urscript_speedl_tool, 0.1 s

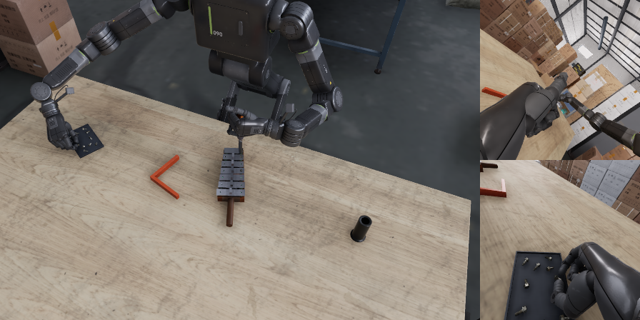R -606 1077 954, 35 94 -1, 19 -8 -98, 2, tips 18 34 106, 18 60 108, 6 43 74, -10 40 66, -21 39 60. L -28 849 922, -66 -9 74, 74 9 67, 0, tips 65 -95 79, 21 -37 71, 5 -33 66, -11 -32 65, -30 -50 75. Base. Camera 1083, 1 77 64, 100 -1 0

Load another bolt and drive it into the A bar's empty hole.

speedl(in_tool([-0.012, -0.005, 0.020, 0.00, 0.00, 0.00]), a=5) # right
rq_move(251) # right
set_thumb([0.000, 0.000, 0.000]) # right
set_index([0.000, 0.000, 0.000]) # right
set_middle([0.000, 0.000, 0.000]) # right
set_ring([0.000, 0.000, 0.000]) # right
set_little([0.000, 0.000, 0.000]) # right
speedl(in_tool([0.000, 0.000, 0.000, 0.00, 0.00, 0.00]), a=5) # left
rq_move(255) # left
set_thumb([0.000, 0.000, 0.000]) # left
set_index([0.000, 0.000, 0.000]) # left
set_middle([0.000, 0.000, 0.000]) # left
set_ring([0.000, 0.000, 0.000]) # left
set_little([0.000, 0.000, 0.000]) # left
set_base([0.000, 0.000, 0.00])
